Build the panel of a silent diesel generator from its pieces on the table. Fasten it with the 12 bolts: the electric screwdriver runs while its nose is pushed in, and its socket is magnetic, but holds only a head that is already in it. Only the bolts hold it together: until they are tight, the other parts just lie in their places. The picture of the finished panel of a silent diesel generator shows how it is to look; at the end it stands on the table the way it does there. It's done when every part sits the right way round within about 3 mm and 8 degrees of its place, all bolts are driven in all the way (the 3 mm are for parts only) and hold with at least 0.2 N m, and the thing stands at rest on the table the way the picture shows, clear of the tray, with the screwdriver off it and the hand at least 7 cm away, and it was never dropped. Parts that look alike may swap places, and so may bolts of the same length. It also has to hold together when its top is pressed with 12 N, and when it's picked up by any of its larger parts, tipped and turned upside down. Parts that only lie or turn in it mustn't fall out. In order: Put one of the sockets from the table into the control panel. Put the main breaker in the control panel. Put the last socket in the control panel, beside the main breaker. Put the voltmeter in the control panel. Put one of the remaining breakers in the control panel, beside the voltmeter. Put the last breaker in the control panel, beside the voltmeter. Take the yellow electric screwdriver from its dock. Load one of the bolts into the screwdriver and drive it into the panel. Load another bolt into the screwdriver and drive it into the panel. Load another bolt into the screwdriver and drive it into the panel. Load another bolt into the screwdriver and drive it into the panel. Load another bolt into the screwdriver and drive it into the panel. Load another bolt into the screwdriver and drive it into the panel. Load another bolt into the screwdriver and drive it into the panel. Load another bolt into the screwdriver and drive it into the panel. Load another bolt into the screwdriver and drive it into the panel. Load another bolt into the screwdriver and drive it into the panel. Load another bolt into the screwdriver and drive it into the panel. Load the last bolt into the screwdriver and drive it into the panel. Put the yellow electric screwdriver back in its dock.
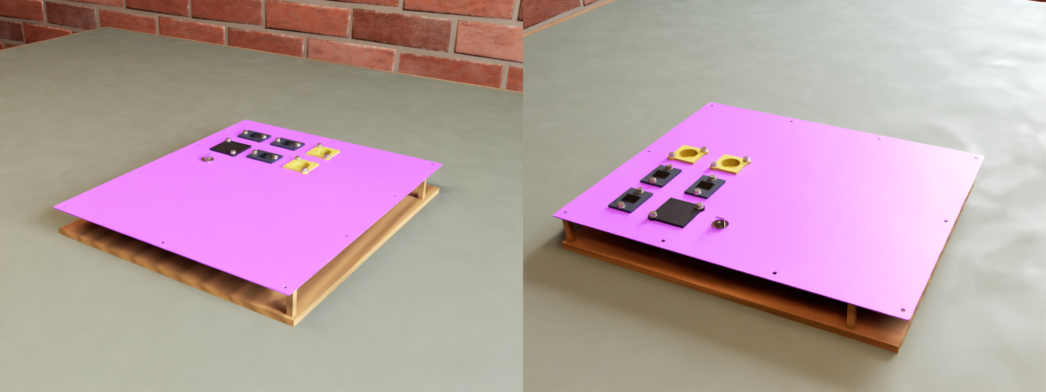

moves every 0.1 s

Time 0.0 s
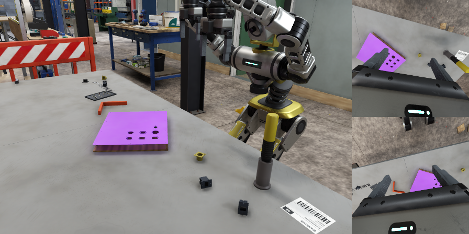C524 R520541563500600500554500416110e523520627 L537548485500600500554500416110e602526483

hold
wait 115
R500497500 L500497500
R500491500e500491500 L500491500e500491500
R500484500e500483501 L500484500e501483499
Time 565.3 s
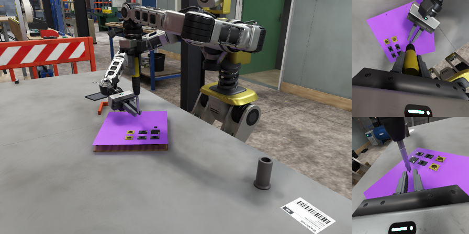C524 R466608501570533436433500426015e444560600 L466566501500600500546500589030e519521454

hold
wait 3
L500498500
L500495500
L500492500
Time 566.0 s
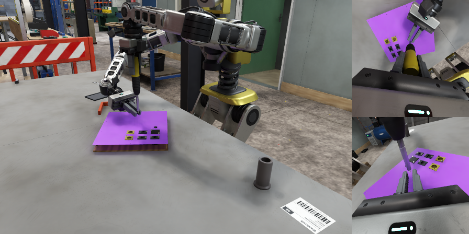C524 R466608501570533436433500426012e444560600 L466566501500600500546500589030e519520454

L500490500
L501492499
L501498495
L502504486
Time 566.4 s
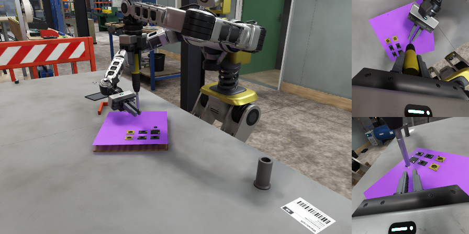C524 R466608501570533436433500426012e444560600 L466563500500600500546500589030e520519454

L503509476
L505513468
L506517463
L506518465
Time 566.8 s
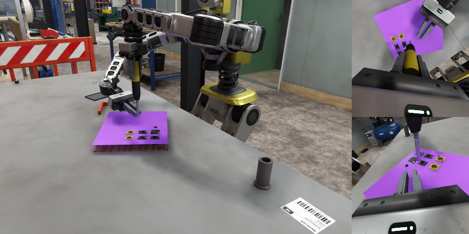C524 R466608501570533436433500426012e444560600 L468569488500600500546500589030e526523447

L504517473
L503513484
L501508492
L500504497
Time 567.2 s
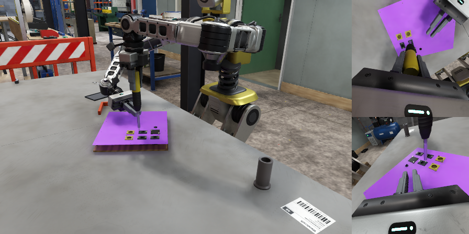C524 R466608501570533436433500426012e444560600 L469575480500600500546500589030e531526443

hold
hold
hold
hold
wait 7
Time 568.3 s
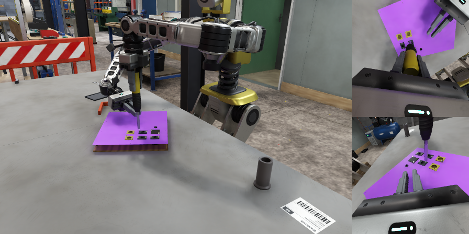C524 R466608501570533436433500426012e444560600 L469575480500600500546500589030e531527443

hold
hold
hold
hold
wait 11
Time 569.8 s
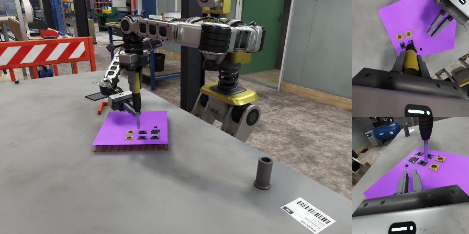C524 R466608501570533436433500426012e444560600 L469575480500600500546500589030e531527443

R500500501501500500497
R498500505503500500506 L500500501
R494501512506501499500 L501501501
R489501523511503498500 L501501501
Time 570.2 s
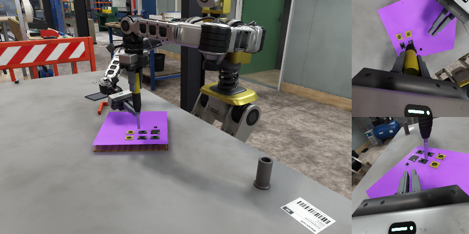C524 R465608504570535437432504427008e443559602 L469576480500600500546500589030e530527443

R484501532516505497500e495477521 L500501500
R480503541521507497500 L500501500
R478504546524509497500 L500501500
R477503549524510497500 L500501500
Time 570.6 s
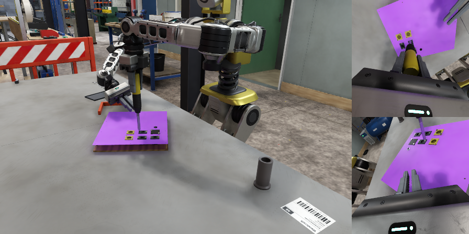C524 R457609520565550443426527439008e442549612 L469577480500600500546500589030e531527443

R476501550524511497500
R477501550524511497500e505475526 L499500500
R478502550523512498500
R477503549522513499500 L500499501
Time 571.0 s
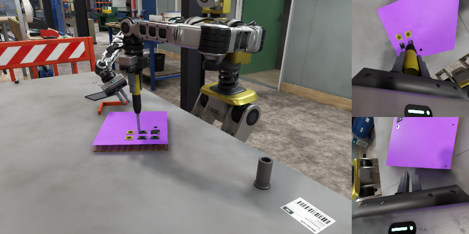C524 R448610541558565452419547465008e444539624 L469577480500600500546500589030e530527443

R475504549522514500500 L501499501
R474503548522515500500 L501499500
R474503548521516500500 L500499498
R475502549521517501500 L501499499
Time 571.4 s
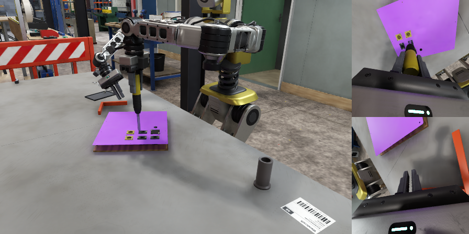C524 R437611562549579462415553500008e448534634 L469577480500600500546500589030e531527443

R476501550520517502500 L502499500
R476501550519517503500e514500521 L501499501
R475501551519518504500 L499499500e499498501
R475500551519519504500 L499500500
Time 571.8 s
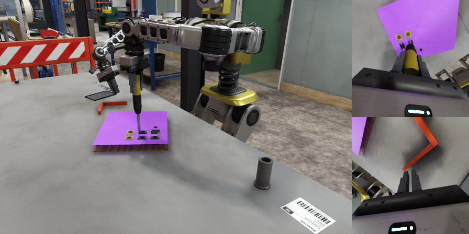C524 R427612584538589475418545537008e454533642 L469577480500600500546500589030e531528443

R475500550518519505500
R475501550516519506500
R474500549515520507500
R473499550515520507500
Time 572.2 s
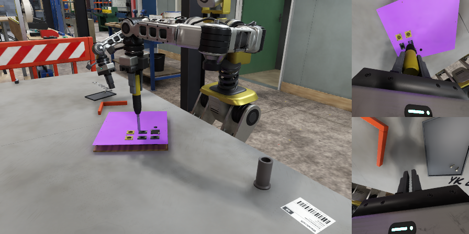C524 R416612605525596488431526568008e459533648 L469577480500600500546500589030e531527443

R473500549514520508500
R475502546513519508500
R479506539511516508500
R485510528507511506500
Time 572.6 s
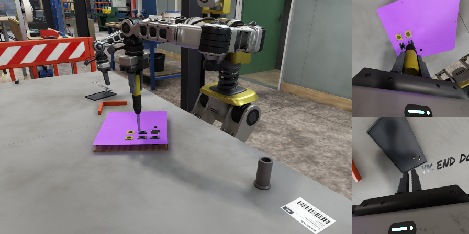C524 R406613624513599501451505587008e461533650 L469577480500600500546500589030e531527443

R492513517504507504500
R496512507
R498509501501501501500
hold
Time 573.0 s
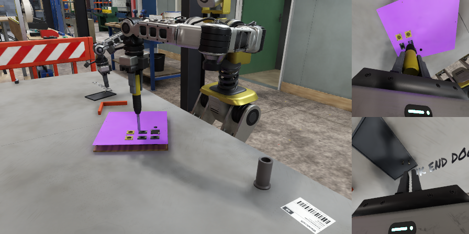C524 R404617629510599504457500590008e461534649 L469577480500600500546500589030e531527443

R500501500
hold
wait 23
R500498500501499500500 L500501500
R500496500502497501500 L500504500
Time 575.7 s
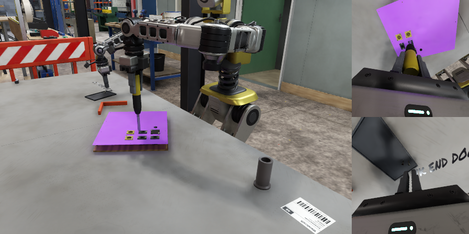C524 R404618629510599505457500590008e461534649 L469577480500600500546500589030e531527443

R499494501505491502500 L501505500
R497493503509483504492 L501505500
R495495504515475504500 L500506500
R493499505521468504500 L500505500
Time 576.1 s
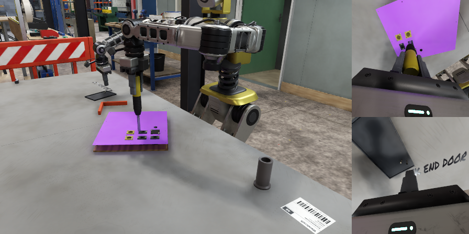C524 R403615630502598520437486577000e461534650 L469579480500600500546500589030e531528443

R492502505523467503500 L500505500
R493504504522470501500e492504492
R495507504518478499500
R496511502512486499500
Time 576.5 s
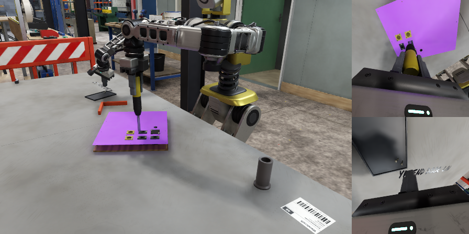C524 R400617632486588546413467536000e458535646 L469579480500600500546500589030e531529443

R498511501506493499500 L500504500
R500508501
R500504500
R500502499500500500500
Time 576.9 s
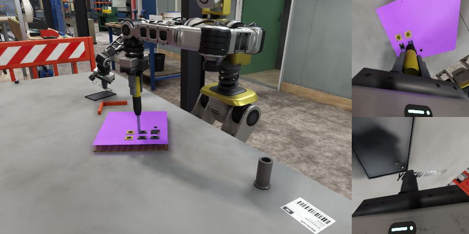C524 R399620633484585550410466529000e456535644 L469579480500600500546500589030e530529443

L500505500
hold
hold
hold
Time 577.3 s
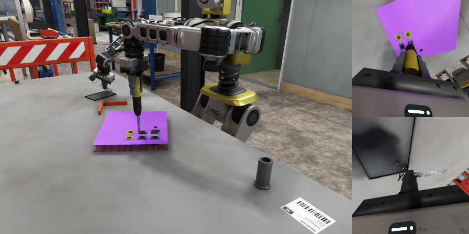C524 R399620632484585550410466529000e456535644 L469579480500600500546500589030e530529443

hold
hold
L501505499
hold
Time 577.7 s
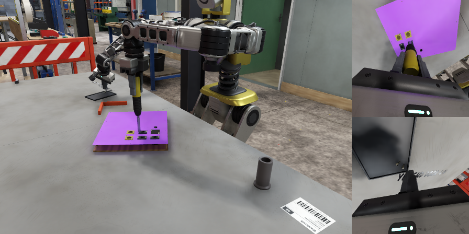C524 R399620632484585550410466529000e456535644 L469579480500600500546500589030e531529443

hold
hold
L500505500
hold
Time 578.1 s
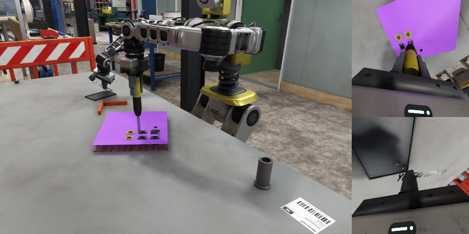C524 R399620632484585550410466529000e456535644 L469579480500600500546500589030e531529443

hold
hold
hold
hold
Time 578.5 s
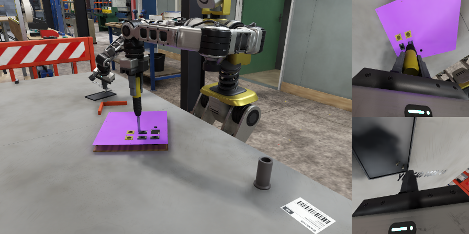C524 R399620632484585550410466529000e456535644 L469579480500600500546500589030e531529443

hold
L500505500
hold
hold
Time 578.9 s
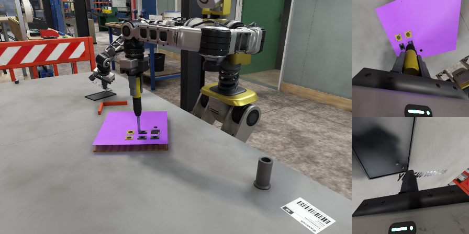C524 R399620632484585550410466529000e456535644 L469580480500600500546500589030e531529443

hold
hold
hold
hold
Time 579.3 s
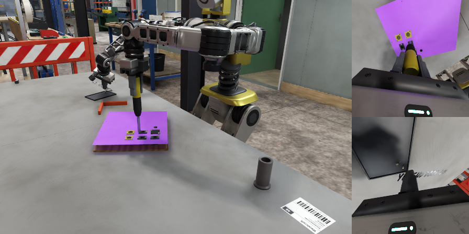C524 R399620632484585550410466529000e456535644 L469580480500600500546500589030e531529443

hold
hold
hold
hold
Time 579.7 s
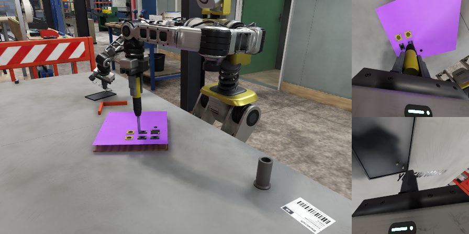C524 R399620632484585550410466529000e456535644 L469580480500600500546500589030e531529443

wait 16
L501502501
R499501500 L500500501
L500498500
R500502500 L500497500
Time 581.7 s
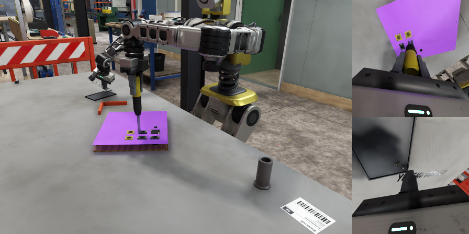C524 R399620632484585550410466529000e455535644 L469579480500600500546500589030e530529443

R500502500 L500495500
R500503500e501504501 L500493500
R500503500 L500491500
R500503500 L500493501
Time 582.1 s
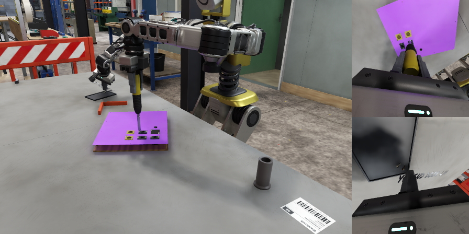C524 R399622632484585550410466529000e455537644 L469577480500600500546500589030e531528443

R499502498 L500493500
R499502498 L500494500
R499502498e500504500 L500494500
R499502497 L500493500e500495500
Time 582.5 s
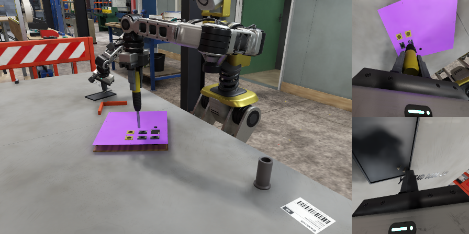C524 R399623631484585550410466529000e455537643 L469574480500600500546500589030e530527443

R499501497e500503499 L500493500
R499500495 L501493500e500494500
R499501496e500505500 L501496501
R498499494 L500496500e500495500
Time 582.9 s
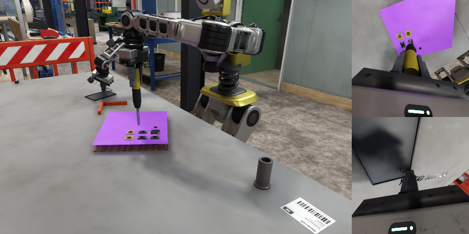C524 R398623630484585550411466529000e454537642 L469572480500600500546500589030e531526443

R499501495e499504498
R498500494
R499501495
R498499494
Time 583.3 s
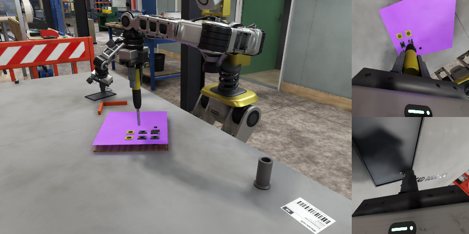C524 R398623627484585550410466529000e453538640 L469572480500600500546500589030e531526443

R499500495
R499500496
R499500497
R499500498
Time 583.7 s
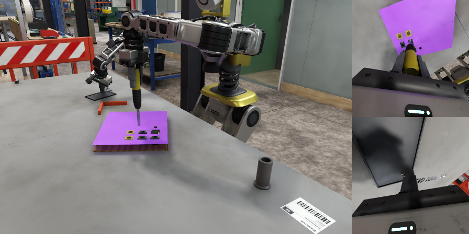C524 R397623625484585550410466529000e452538639 L469572480500600500546500589030e531526443

hold
R500500499
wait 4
R500498500
R500495501
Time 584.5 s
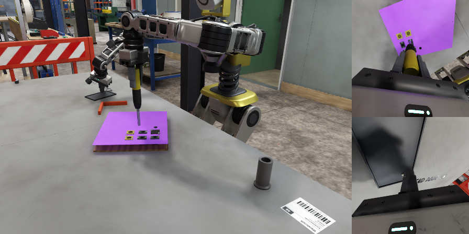C524 R397622625484585550410466529000e452538639 L469572480500600500546500589030e531526443

R500491500499498499500
R500486499497495497500
R500481495494490492500
R500477491490482487500
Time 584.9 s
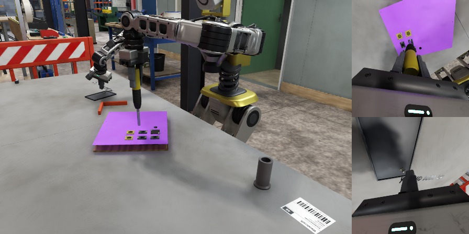C524 R397618625484587547408470525000e454537642 L469572480500600500546500589030e531526443

R500477488486474484514
R500479486483468483510
R500481485482467484500
R500484486482469487500
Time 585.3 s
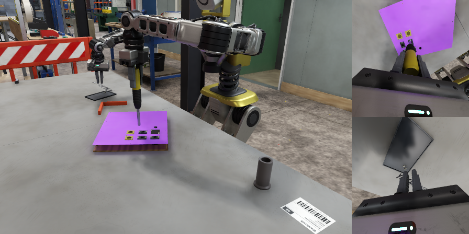C524 R397607618494598518401496485010e459535647 L469572480500600500546500589030e531526443

R500487489485475491500
R500491493490483495500
R500495496494490498500
hold
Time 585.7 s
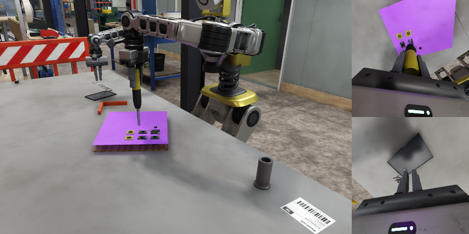C524 R397603615500600500409500459010e460535648 L469572480500600500546500589030e531526443

R500500500
hold
hold
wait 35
R500501502501499500500
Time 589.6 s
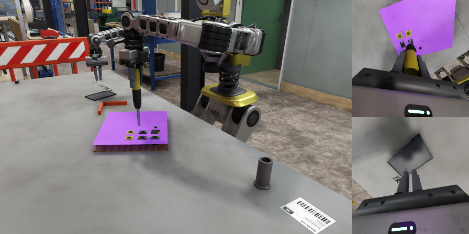C524 R397603615500600500409500458010e460535648 L469572480500600500546500589030e531526443

R500505507504498502500
R500510514507496504500
R501516523511493507500
R502518527514491508500
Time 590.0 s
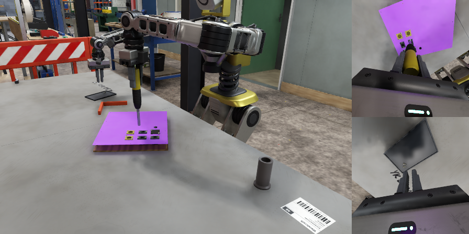C524 R397607620494599510412499453010e461536650 L469572480500600500546500589030e531526443

R502515523512493506500
R501510515508495504500
R501505507
R501501502501499501500
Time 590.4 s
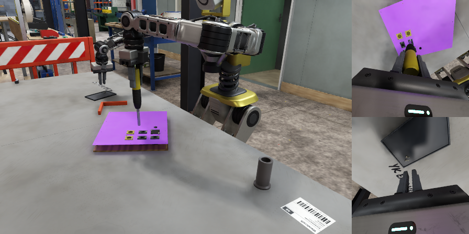C524 R398612628486597522416500446010e463537652 L469572480500600500546500589030e531526443

hold
hold
hold
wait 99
R500500500500501500508
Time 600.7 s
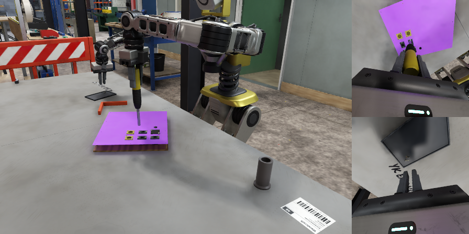C524 R398612627486597522416500446012e464537652 L469572480500600500546500589030e531526443

R500501499498504500500
R501503498495509500500
R503507495490519499500
R504509492485529498500
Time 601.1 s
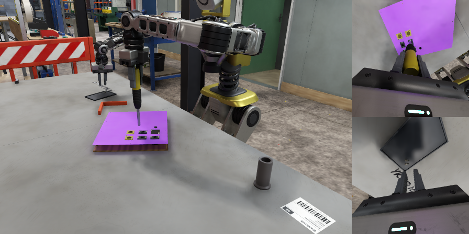C524 R398613626489598516409497459018e464537652 L469572480500600500546500589030e531526443

R504511490483534497500
R504511489484534495500
R503509491488527495500
R502505494492518497500
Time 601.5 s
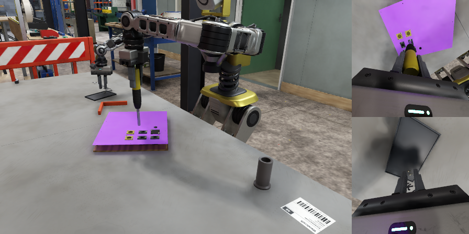C524 R400618622499600496400499508018e463538651 L469572480500600500546500589030e531526443

R502502498496509498500
hold
R500500500500501500500
hold
